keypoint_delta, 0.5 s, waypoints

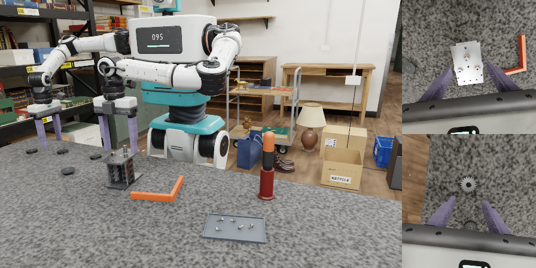R -648 397 1135, 0 100 0, -29 0 -96, 70. L -270 330 856, 0 100 0, 95 0 -31, 89. Base. Camera 451, -1 32 95, 100 3 0

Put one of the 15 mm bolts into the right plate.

R500500500500500499500500499 L524412481477500517522500485 B500500500
